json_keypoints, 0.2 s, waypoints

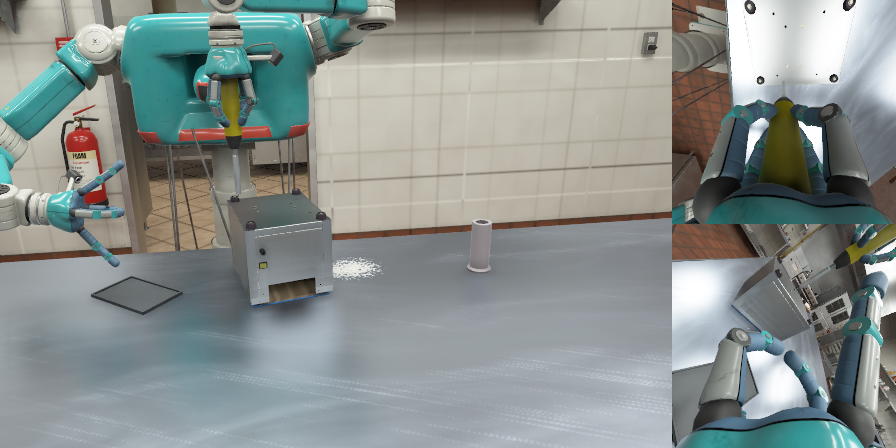R 437 -183 917, 1 99 -12, 98 2 21, 5, tips 0 -9 111, 91 0 113, 0 9 111, -96 0 109. L 437 36 1084, 0 0 -100, 58 81 -1, 25, tips 0 19 122, 19 0 123, 0 -20 122, -19 0 123. Base. Camera 1456 86 1229, -93 13 -33, 14 99 -2
{"right": {"points": [436.4, -301.7, 931.9, 425.3, -182.8, 914.9, 449.6, -182.4, 920.1], "thumb": [0.0, -8.9, 110.9], "index": [90.6, 0.0, 113.3], "middle": [0.0, 9.3, 111.4], "ring": [-96.1, 0.0, 108.6]}, "left": {"points": [438.0, 36.9, 1204.4, 450.5, 54.8, 1084.3, 424.3, 18.1, 1084.6], "thumb": [0.0, 18.5, 122.3], "index": [18.7, 0.0, 123.0], "middle": [0.0, -20.0, 122.3], "ring": [-19.2, 0.0, 122.8]}, "base": [0.0, 0.0, 0.000]}

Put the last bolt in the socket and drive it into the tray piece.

{"right": {"points": [435.7, -307.9, 934.2, 424.0, -189.0, 916.9, 449.0, -188.5, 922.3], "thumb": [0.0, -8.8, 111.1], "index": [94.2, 0.0, 110.1], "middle": [0.0, 9.5, 112.0], "ring": [-95.9, 0.0, 108.9]}, "left": {"points": [427.4, 119.8, 1205.1, 435.2, 131.9, 1085.0, 417.5, 107.2, 1085.2], "thumb": [-1.0, -9.4, 103.4], "index": [-17.2, 3.0, 96.9], "middle": [-6.0, 16.0, 94.3], "ring": [19.9, 3.0, 91.8]}, "base": [0.4, 0.0, 0.000]}
